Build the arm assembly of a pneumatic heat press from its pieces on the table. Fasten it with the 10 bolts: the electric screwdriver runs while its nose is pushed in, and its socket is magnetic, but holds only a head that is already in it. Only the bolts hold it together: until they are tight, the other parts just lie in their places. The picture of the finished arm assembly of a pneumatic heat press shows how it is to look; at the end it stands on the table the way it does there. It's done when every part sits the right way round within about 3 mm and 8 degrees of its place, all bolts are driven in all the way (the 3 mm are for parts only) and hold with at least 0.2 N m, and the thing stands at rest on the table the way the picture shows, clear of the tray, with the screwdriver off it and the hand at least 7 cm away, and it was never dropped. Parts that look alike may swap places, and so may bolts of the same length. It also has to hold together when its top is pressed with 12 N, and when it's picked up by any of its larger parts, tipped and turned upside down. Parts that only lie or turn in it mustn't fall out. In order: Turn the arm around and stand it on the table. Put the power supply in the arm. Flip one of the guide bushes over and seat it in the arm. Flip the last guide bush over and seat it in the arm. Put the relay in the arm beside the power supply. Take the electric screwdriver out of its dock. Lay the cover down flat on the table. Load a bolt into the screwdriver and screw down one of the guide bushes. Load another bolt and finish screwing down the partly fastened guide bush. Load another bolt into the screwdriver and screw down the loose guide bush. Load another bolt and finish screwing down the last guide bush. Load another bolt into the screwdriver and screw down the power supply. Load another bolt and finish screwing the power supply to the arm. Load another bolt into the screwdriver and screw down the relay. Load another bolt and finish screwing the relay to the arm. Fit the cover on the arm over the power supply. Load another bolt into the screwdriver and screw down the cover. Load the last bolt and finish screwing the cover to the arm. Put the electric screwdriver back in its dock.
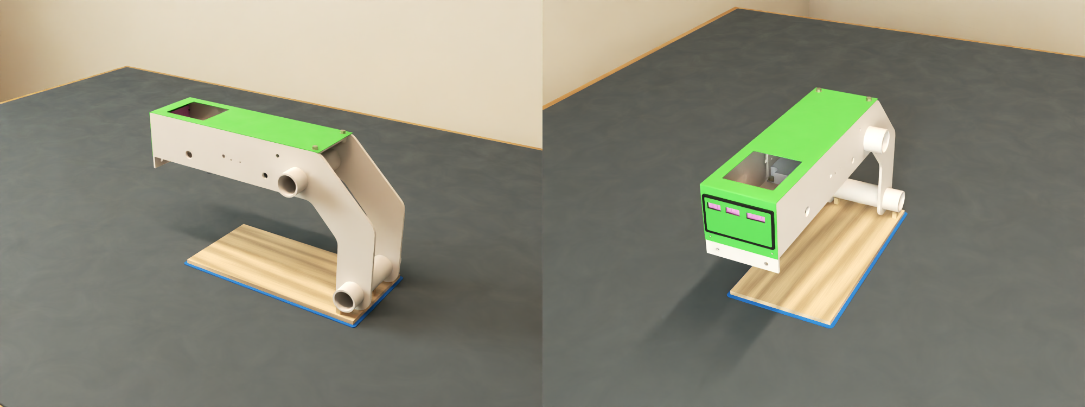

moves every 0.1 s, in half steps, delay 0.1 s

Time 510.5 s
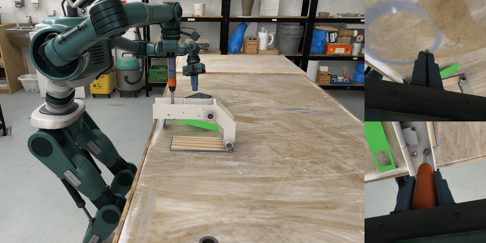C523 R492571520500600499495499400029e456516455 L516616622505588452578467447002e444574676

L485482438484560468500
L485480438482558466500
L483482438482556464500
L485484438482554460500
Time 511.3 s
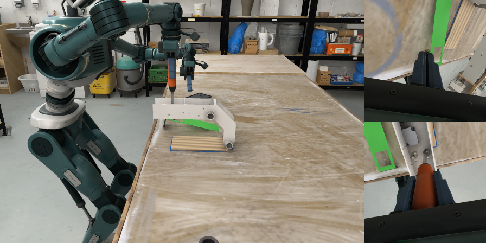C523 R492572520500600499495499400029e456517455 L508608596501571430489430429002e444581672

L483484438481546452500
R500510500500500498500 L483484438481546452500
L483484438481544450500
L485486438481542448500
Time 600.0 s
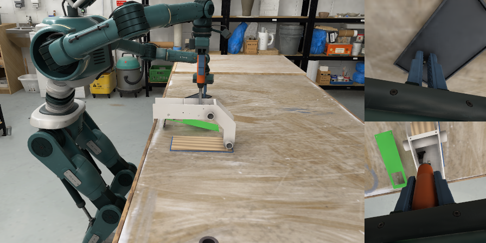C523 R518570524499600499495499400029e466519470 L530639669499600501403499526009e456576666

R502498498
hold
R502500500
R500500502
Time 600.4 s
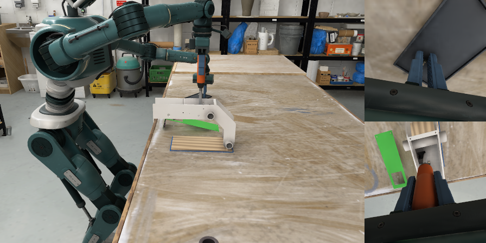C523 R519569523499600500495500400029e467519470 L530639669500600501403499526009e456576666

R500500502
R500500502
hold
hold
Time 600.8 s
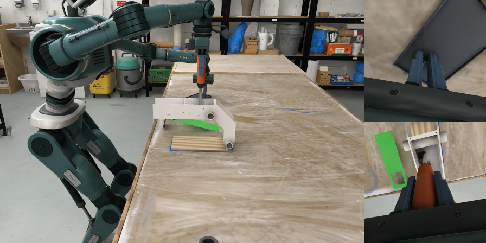C523 R519570524499600499495499400029e467519470 L530639669499600501403499526009e456576666

hold
hold
hold
L500502498
hold
hold
hold
hold
hold
L500502500
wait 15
R500500500
R500502500
R500506500
R500506500e498496500 L500502500500500500491
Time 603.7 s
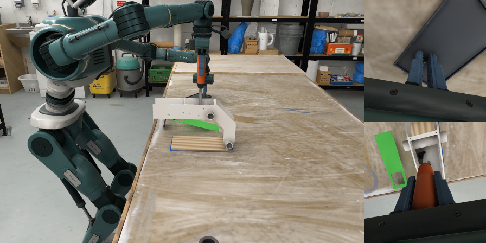C523 R518570524499600499495499400029e467520470 L530639669500600501403499526009e456576666

R500510500
R500512500
R502512500
R502512500
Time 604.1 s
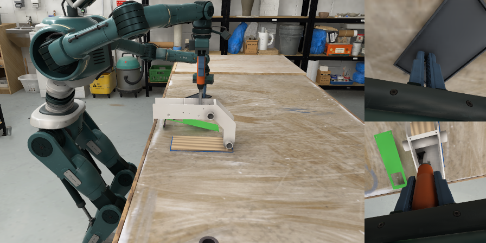C523 R518571524500600499495499400029e466519470 L530639669500600501403500526006e456576666

hold
L500498500
L498492498
R500512500 L494486494500498500500
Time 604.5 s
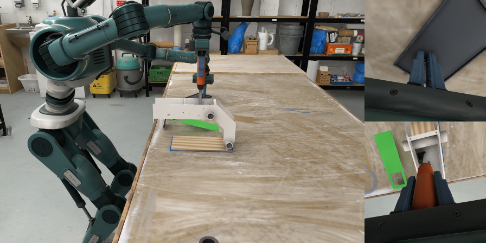C523 R518571524499600499495499400029e467519470 L530639669500600501403499526006e456576666

L488486486500496500500
R500512500 L484490478500494500500
L484498476500494500500
R502512500 L486506480498494500500
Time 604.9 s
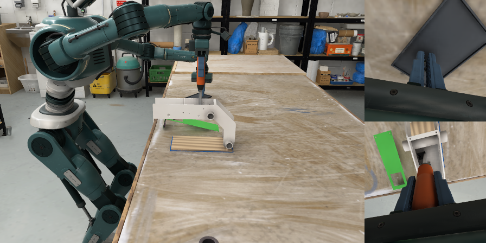C523 R518571524500600499495499400029e467519470 L527637665500600501403500523006e453576669

L492512488
R502512500 L498512496500498500515
L500510498500500500504
R500514500 L500506500
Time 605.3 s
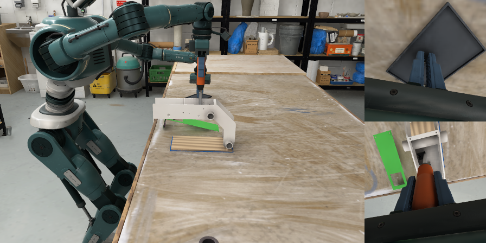C523 R518571524499600499495499400029e467519470 L526639663500600501402500520015e452577669

hold
L500502500
hold
L502502502
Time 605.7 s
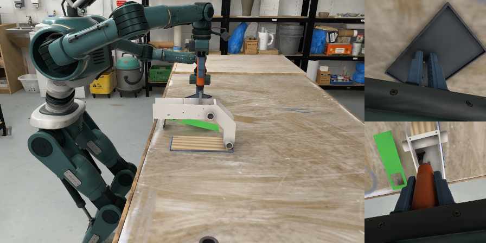C523 R518572524500600499495499400029e467519470 L526639663500600500402500521010e451577669

L502502506
L502500508
L504500512
L504500516502500502500
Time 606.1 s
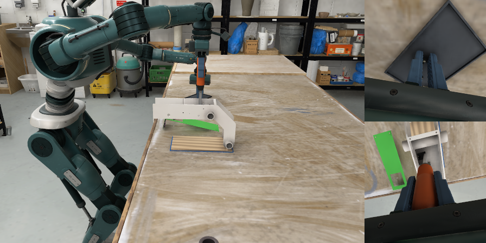C523 R518572524500600499495499400029e467520470 L526639664500600500402500521010e452577669

L504502514
L504502512
L504500508
L502500506
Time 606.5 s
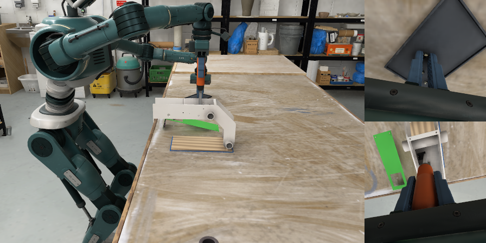C523 R518572524500600499495499400029e467520470 L526639667499600501402499521010e453577669

hold
hold
hold
hold
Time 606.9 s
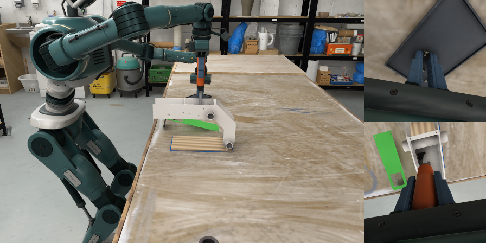C523 R518572524499600499495499400029e467520470 L527639668499600501402499521010e453577669

hold
hold
hold
hold
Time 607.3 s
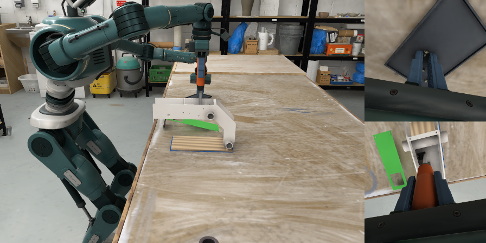C523 R518572524499600499495499400029e467520470 L527639668499600501402499521010e453577669

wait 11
R502506498 L502502500
R502500498
R502486498
R500470500 L502502502500500500490
R500444500
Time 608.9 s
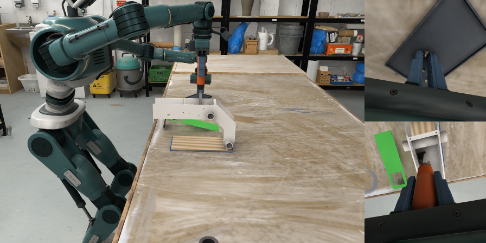C523 R519569524499600500495499400029e466519470 L527639668499600501402499521009e453577669

R498430502
R492424514
R484426528
R469436550
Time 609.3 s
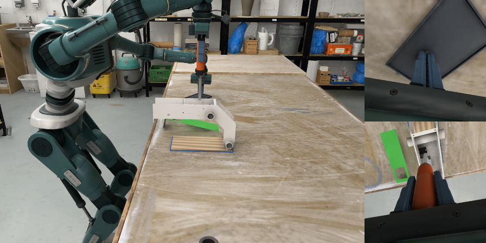C523 R517554526499600499495499400029e465512474 L527639668499600501402499521002e453577669

R457450568 L500498500
R453468582 L498486498498500500500
R453484588 L498470492496500500500
R453502584e502484546 L494456478490498500500
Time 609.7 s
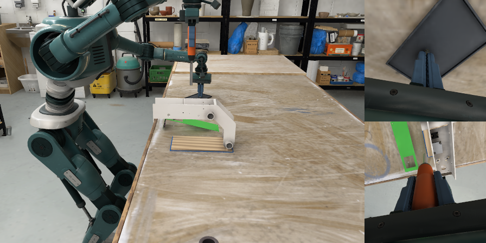C523 R508547542499600499495499400029e465507483 L527637667499600500402499521002e452576670

R455514576 L488446460482498502500
R463524558 L481444438474496502500
R472526542 L477446414468496502500
R484520524 L471456400464496504500
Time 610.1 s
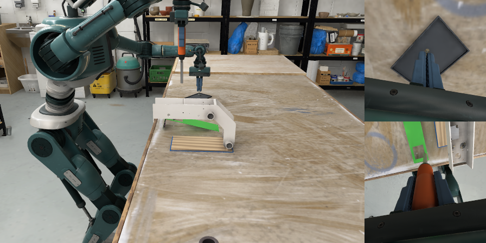C523 R500551555500600499495499400029e466506490 L523625655499599483402502518002e449574673

R494510510 L469462392460496504500
L469466390460494504500
R500500500 L473468390462494504500
L475468388460496506500
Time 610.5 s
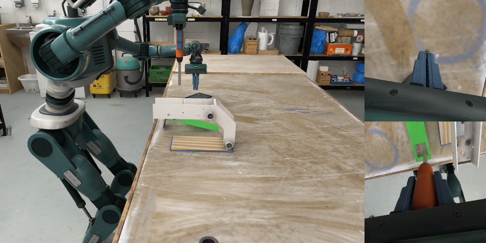C523 R499553557499600499495499400029e466507490 L517618632498590457401504514002e446577674

L473470386460496506500e492532486
L471472388462496506500
L471472390462496504500
L471472390460496504500
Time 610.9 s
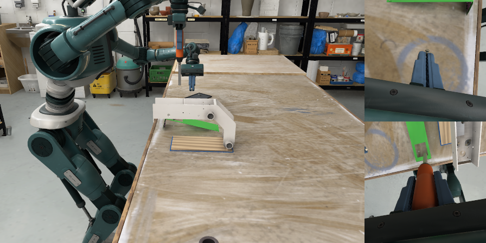C523 R499553557499600499495499400029e466506490 L511612608497575434401504510002e445584671

R500500500 L471472390460496506500
R500504500 L473472390462498506500
R500508500 L475472388462498506500
R500512500 L475474390462498506500
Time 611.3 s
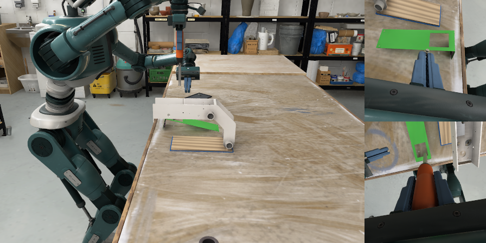C523 R499554557499600499495499400029e466507490 L505606583496553415400502507002e444592665

R500514500 L475474394462498506500
R498512500 L477478402466498504500
R498508498 L481482414470498504500
L487488438478498504500
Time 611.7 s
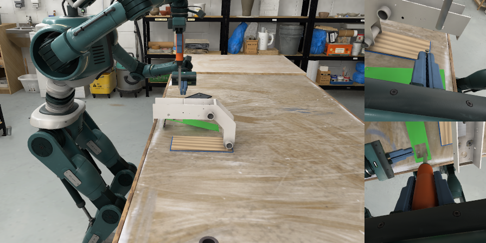C523 R499556557500600499495499400029e467508489 L501601562495530405400500505002e443602655

R500500500 L492492460486498502500
L496496482
L498500494498500500500
L500500500
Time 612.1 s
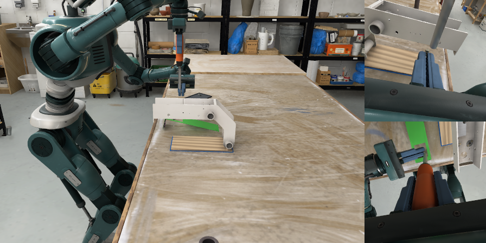C523 R499557557499600499495499400029e467508489 L500600557496524403400499504002e442604652

hold
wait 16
R500500500
R504502500
R506504500
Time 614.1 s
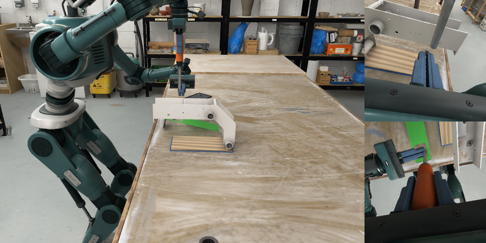C523 R499557557499600499495499400029e467508490 L500600557496524403400499504002e442604652

R508506500
R508506500500496500500
R506504500500482500500
R502502500500466500500
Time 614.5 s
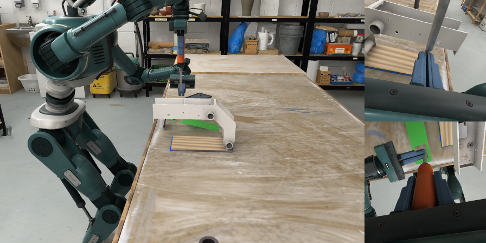C523 R501558557499600499498499400029e468509490 L500600557496524403400499504002e442604652

R500500500500452500500
R498500500500442500500
R498500498500438500500
R500500498500438500500
